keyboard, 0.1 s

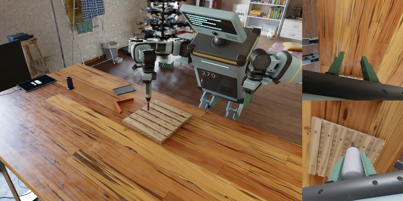R -12 653 1165, 0 100 0, 15 0 99, 37. L 443 551 880, 0 100 1, -63 1 -77, 41. Base. Camera 818, 0 53 85, 100 -1 0

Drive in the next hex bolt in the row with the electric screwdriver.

R> x10
